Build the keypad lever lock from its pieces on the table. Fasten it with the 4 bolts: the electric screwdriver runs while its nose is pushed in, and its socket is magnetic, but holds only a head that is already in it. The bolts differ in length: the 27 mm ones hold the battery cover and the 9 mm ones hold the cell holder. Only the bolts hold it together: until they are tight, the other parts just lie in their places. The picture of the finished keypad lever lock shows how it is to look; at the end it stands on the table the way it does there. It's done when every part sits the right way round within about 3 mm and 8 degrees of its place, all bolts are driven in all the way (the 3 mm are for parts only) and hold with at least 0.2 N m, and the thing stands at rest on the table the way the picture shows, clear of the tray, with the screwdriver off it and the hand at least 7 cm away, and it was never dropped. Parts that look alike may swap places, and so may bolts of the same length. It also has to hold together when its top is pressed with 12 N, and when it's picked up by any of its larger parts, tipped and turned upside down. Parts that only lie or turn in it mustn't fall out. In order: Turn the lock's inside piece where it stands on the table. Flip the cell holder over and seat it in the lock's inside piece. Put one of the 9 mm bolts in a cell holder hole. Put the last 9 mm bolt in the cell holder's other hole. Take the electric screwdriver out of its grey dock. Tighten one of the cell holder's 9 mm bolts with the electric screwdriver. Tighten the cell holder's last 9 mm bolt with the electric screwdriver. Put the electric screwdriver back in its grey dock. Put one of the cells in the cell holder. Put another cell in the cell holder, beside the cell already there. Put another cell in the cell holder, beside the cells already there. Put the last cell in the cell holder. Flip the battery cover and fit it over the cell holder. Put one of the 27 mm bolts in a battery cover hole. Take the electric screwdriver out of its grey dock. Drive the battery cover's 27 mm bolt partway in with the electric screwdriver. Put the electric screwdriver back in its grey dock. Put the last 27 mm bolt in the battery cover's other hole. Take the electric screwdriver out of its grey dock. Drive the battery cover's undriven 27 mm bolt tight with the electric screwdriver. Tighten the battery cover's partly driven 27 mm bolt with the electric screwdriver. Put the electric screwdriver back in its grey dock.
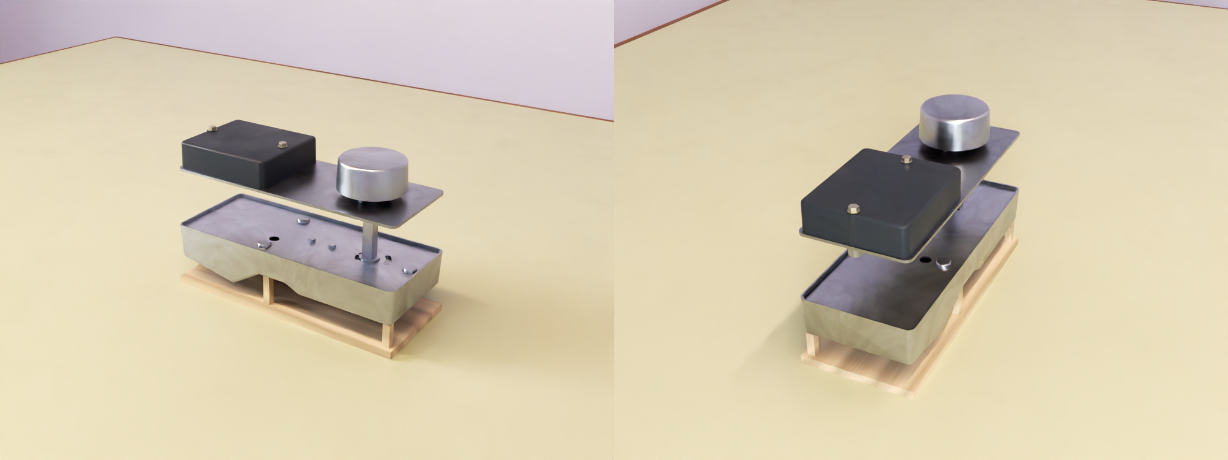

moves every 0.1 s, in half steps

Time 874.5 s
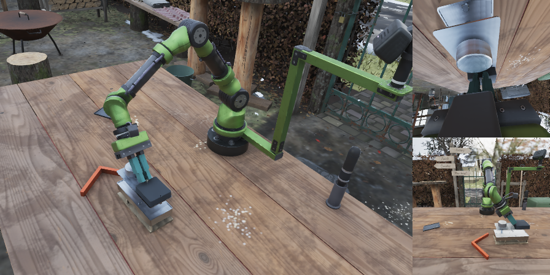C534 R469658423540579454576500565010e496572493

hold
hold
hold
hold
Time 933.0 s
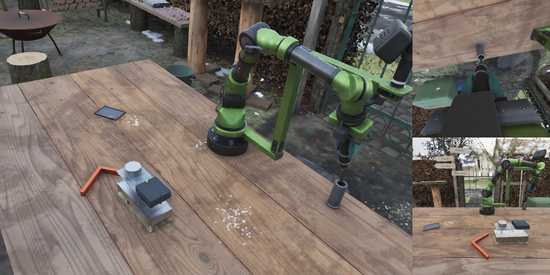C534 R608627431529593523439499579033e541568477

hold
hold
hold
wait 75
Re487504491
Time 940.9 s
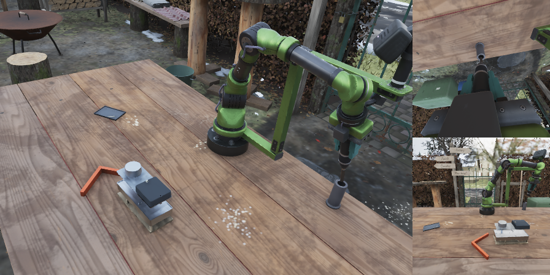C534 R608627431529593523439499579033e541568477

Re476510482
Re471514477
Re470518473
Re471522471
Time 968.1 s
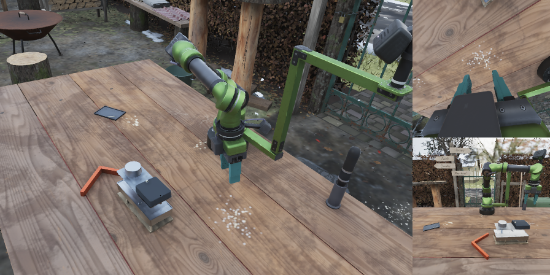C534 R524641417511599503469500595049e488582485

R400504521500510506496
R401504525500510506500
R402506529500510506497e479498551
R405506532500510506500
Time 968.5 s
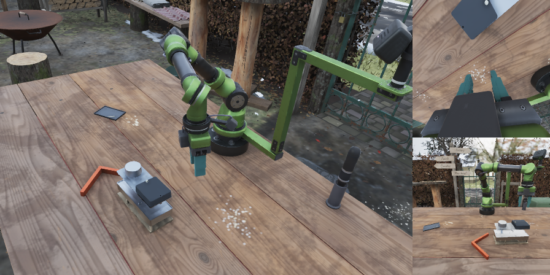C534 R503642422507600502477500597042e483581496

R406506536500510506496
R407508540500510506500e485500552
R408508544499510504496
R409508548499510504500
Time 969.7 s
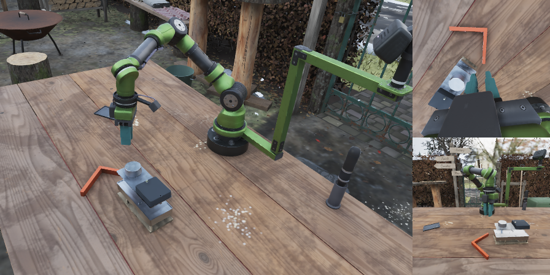C534 R448649459496600500498500600020e479582529

R438514575501510504496
R445514571502510506500e517490533
R450512566502508506497e542458503
R451512571499508504500e559440482
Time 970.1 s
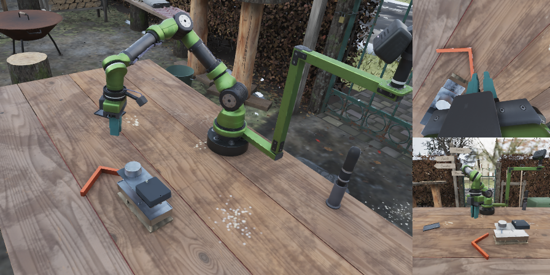C534 R437652472493600501505500600014e483579535

R449512580499508504497e553448481
R451514588500510506500e538468488
R454516589502510506500e525480493
R457518593502510506500e517488495
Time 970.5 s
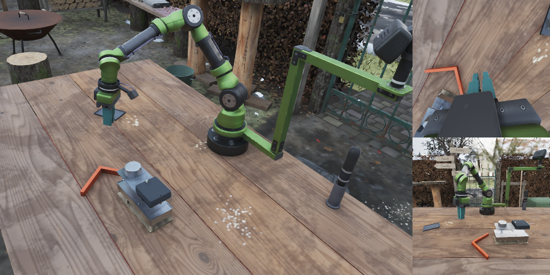C534 R425655493489599501512500599011e492571533

R461518592502510506500e512492499
R465520592502510506500e506496500
R468522594501510504500e502498499
R472524595502510506500e499500498
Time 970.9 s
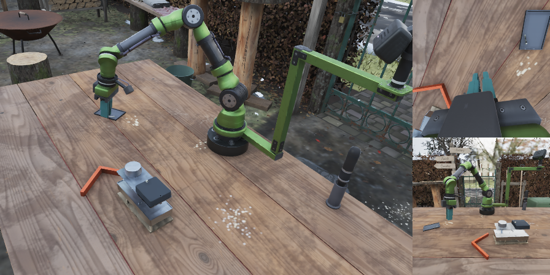C534 R417660514485599503520500598011e494570533

R474524596502510506500e498502499
R479526597502510506500e494504500
R483528596502510506500e490508501
R487532595502510506500e486510502
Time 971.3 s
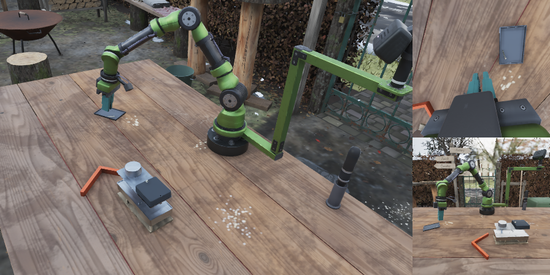C534 R413666535481598505528501596011e492571533

R490538594502512506500e482514503
R496544582504512505500e480516501
R498548569504512507500e477518500
R500542544502510506500e480516495
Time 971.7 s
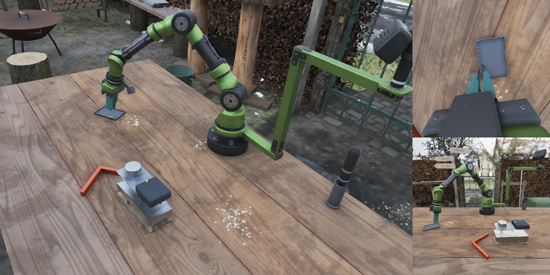C534 R412676552477597508536500593011e488575533

R500534523501508504500
R500520508
hold
hold
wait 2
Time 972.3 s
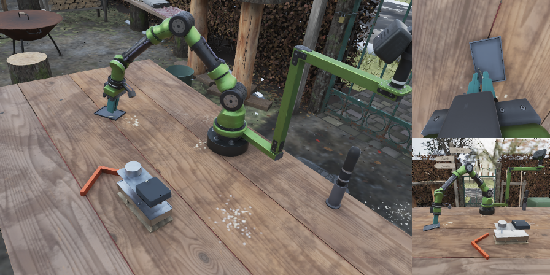C534 R412679554476597509538501592011e486576533

hold
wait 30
R500504500
R498514501
R501522502
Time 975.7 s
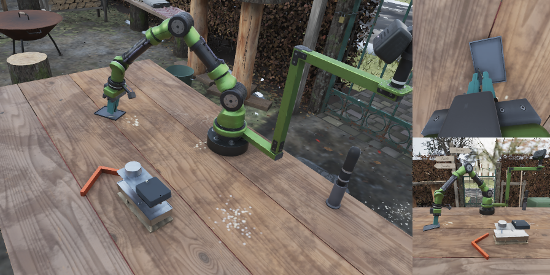C534 R411681554476597509538501592011e485577533

R501526502
R501526502
R500518500
R500510500
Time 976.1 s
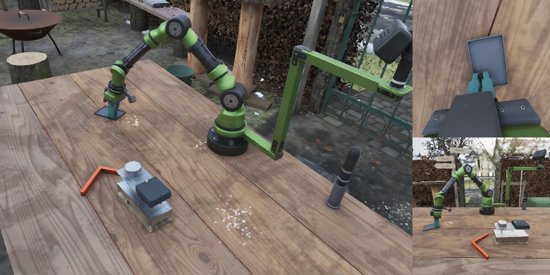C534 R412685554476597509538501592010e483579534

R500506500
hold
hold
hold
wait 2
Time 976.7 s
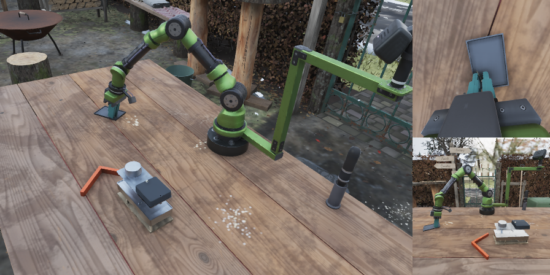C534 R412686554477597509538500592010e482580534

hold
hold
R500500500500500500490
hold
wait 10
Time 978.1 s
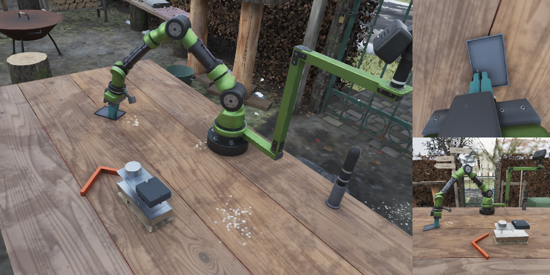C534 R412686554476597509538500592006e483580534

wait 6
R500498500
R500486500500498500500
R499474498500494500500
R504472491500484500500e514484492
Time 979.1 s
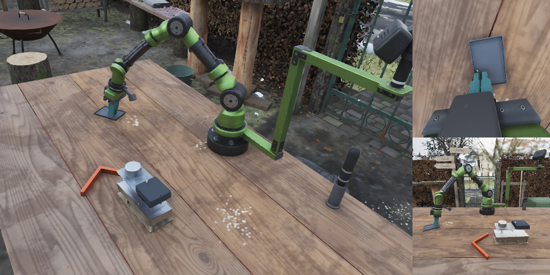C534 R412682554476597508535501594006e484578534

R509478479500472500500
R514484467500464500500e518482491
R517486462500464500500
R521490455500464500500e519482486
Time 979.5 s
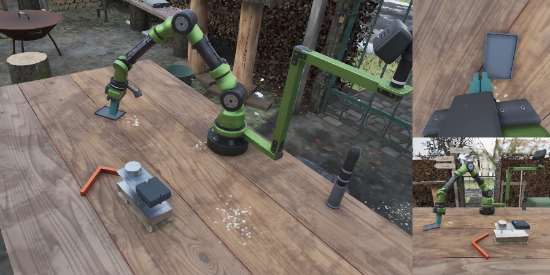C534 R415679546474597502510500600006e488574532

R522494452500464500500
R523494448500464500500
R526494445500464500500e519484486
R528496443500464500500
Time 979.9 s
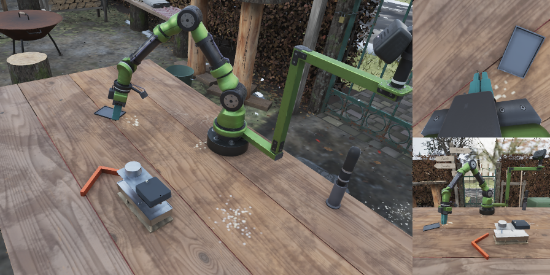C534 R420677535474597495482500598006e492570530

R527498441499464498500
R528498443499464498500
R530500442500464500500
R529502440500464500500
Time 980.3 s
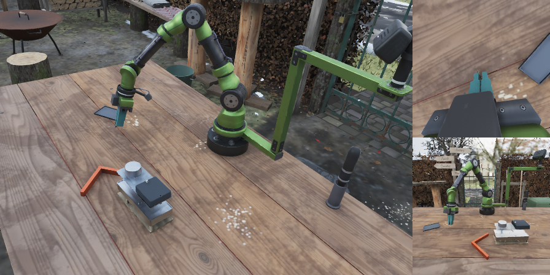C534 R427677522477597489456500590006e496568528

R527504441500464500500
R527504441498464501500
R528504443498464499500
R528504445499466498500
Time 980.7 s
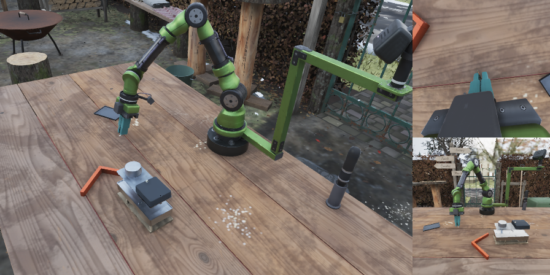C534 R433678509481597482433501574006e498567527

R528506445500464500500
R528508445500464500500
R525508448500464500500
R526512449500464500500
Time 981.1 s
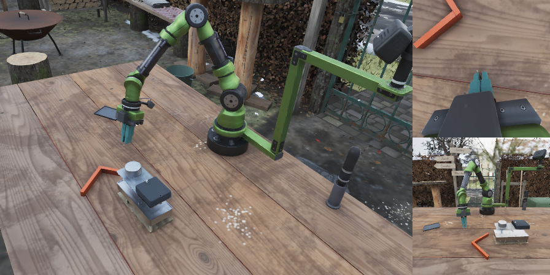C534 R439680497486597478416500553006e497567526

R524514452500464500500
R521516457500464500500
R520518466498466501500
R515518477498470501500
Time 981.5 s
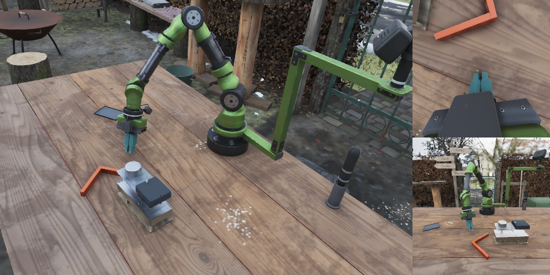C534 R444684489492597475404500529006e494569526

R508516490500478500500
R501514496500488500500
R499510498500496500500
R500508500
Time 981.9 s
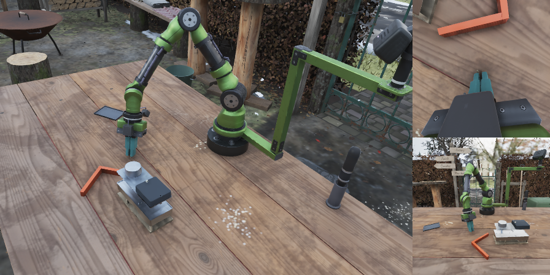C534 R444686488494597474402500522006e491571527

R500506500
R500504500
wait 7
R500502500500500500514
R500502500500500500508
hold
hold
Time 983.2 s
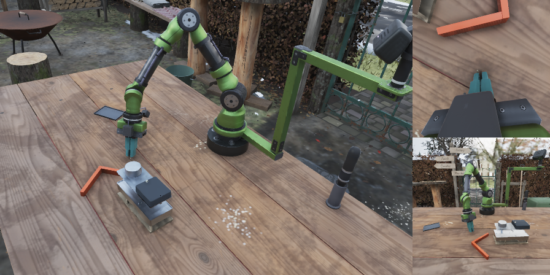C534 R444687488494597475402500522006e491571527

hold
hold
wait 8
R500496500496498501500e502498501
R499490498490494501500
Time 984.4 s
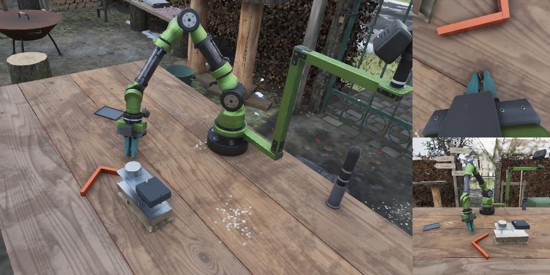C534 R444687488494596473402500521014e491571527

R498490494482490503500e501504533
R500494492474486505500e496514547
R502496493470482504500e494514539
R502496493469482502503e492514523
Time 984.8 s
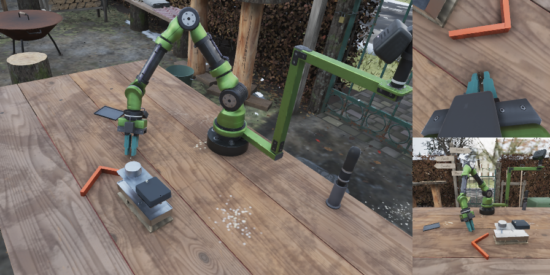C534 R444685487496590457401501511014e490573535

R500496492469484502500e487514514
R500496494469484502500e483518513
R500494494469482502500e481522514
R502494493469482500503e477524515
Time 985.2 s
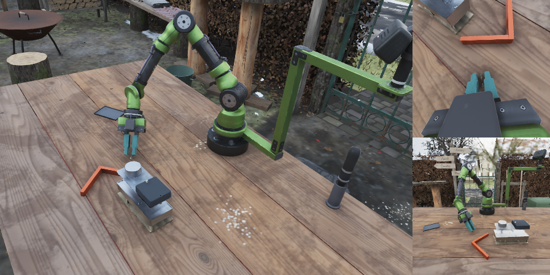C534 R444684485500579439400501500017e487577538

R503494495473486499495e478524510
R501496498479490499500e483518507
R501498498489494499500
R500500500496496501505
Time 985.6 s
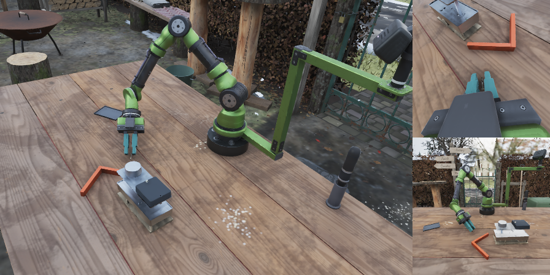C534 R444683484507567426400500491017e483581539

R500502500500498500500
hold
hold
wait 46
R501502502500504500500
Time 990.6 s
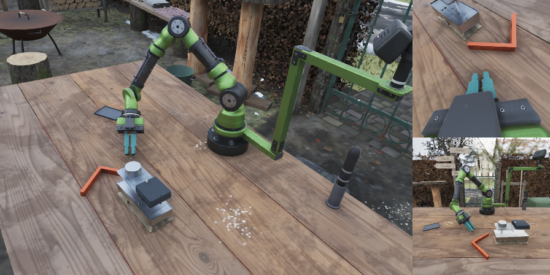C534 R444683484508567426401500490012e483581539

R502506508500510500500e504494499
R503508510500510500500
R502510506e496500493
R501510502
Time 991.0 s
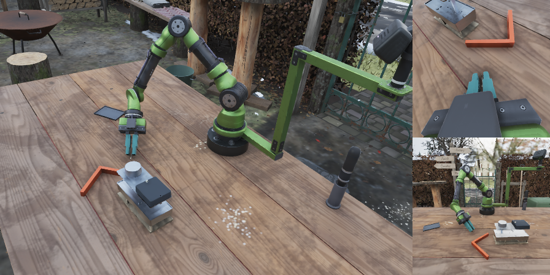C534 R445684486503567426400500496012e483581539

hold
R500500500
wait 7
R500500500500500500488
hold
hold
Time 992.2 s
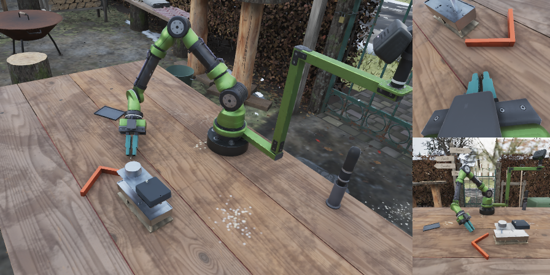C534 R445685486504567426400500496012e483581538

hold
hold
hold
hold
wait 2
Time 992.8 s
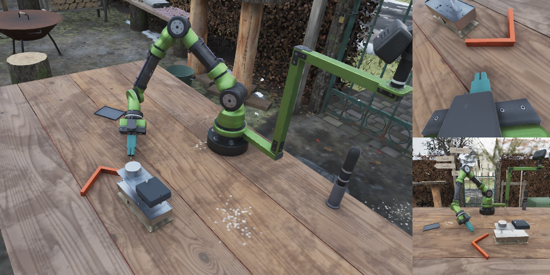C534 R445685486504567426400500496002e483581538

hold
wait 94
R500492500
R502476499e513480478
R503456497504498501500e526460451
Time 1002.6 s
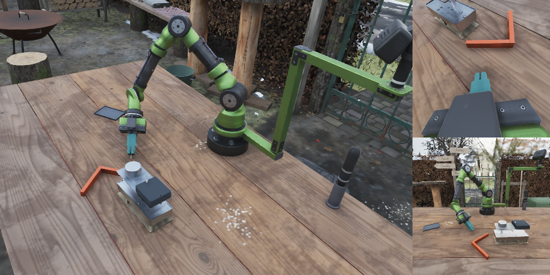C534 R445683486504567426400500496002e484579537

R506434490511494501500e545446436
R510420476517488502500
R519418462521486502500
R524424450523486502500
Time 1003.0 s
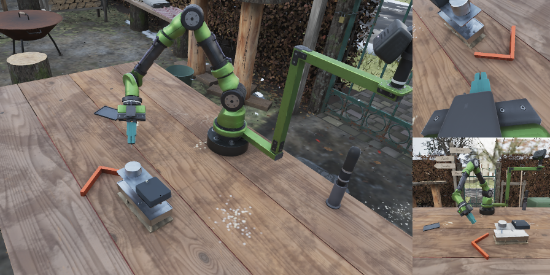C534 R447669482507574433401500490002e497567523

R530432442523484502500
R534442435524482504500
R538450427524482506500
R540458421524484506500
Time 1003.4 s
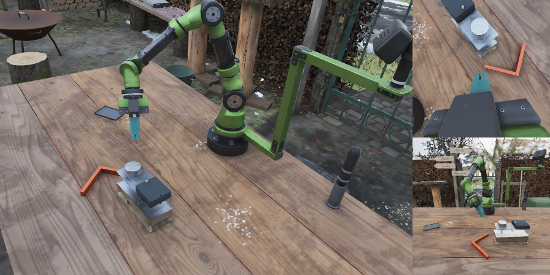C534 R454655469512585449403500477002e510561515

R540464419525484508500
R539470417525484508500
R539472415523484508500
R538478413523484508500
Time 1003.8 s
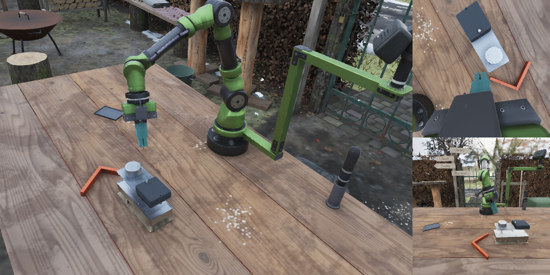C534 R464646448512595470407500464002e514560508

R539484415524484510500
R539488415524482512500
R539492415525482514500
R539498415525482514500
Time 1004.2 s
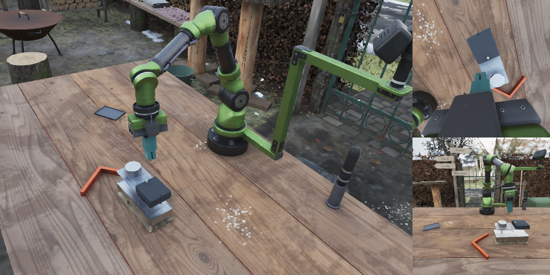C534 R471644432507599487412500453002e511563497

R537506415525482516500
R534514420525480516500
R529526430524480518500
R521534449521482517500
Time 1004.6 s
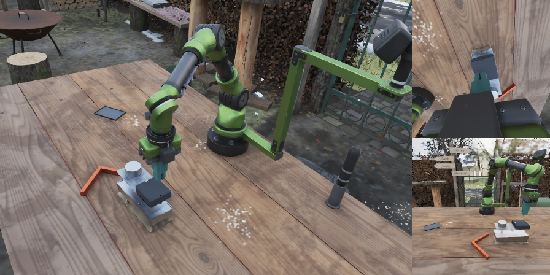C534 R480647413493599509420500440002e509572479

R511534472514488513500
R503524489508492508500
R499512498
hold
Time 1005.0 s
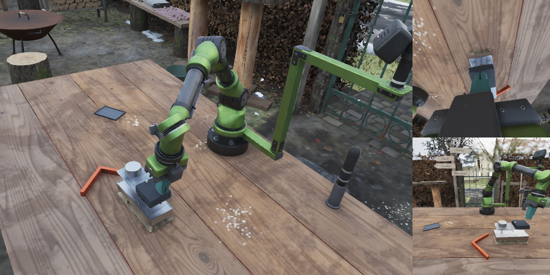C534 R482652409486598516425500434002e510576472

hold
hold
hold
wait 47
R500502500
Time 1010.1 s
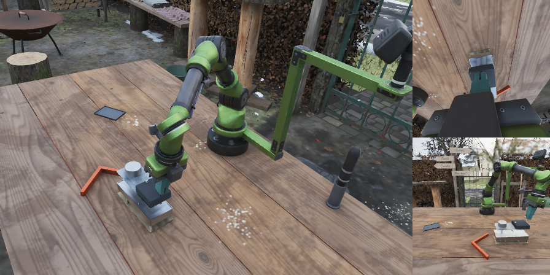C534 R482652409486598516425500434002e510576472

R499510498
R499512498
R500508500
hold
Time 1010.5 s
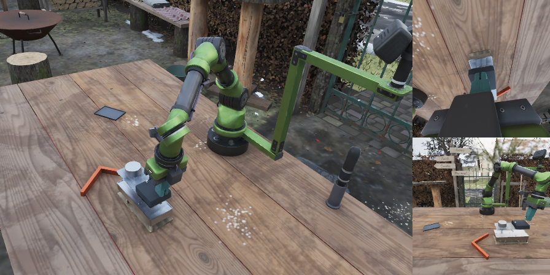C534 R482654409486598516425500434002e509577472

hold
R500500500
R500502500
hold
R500502500
R500502500
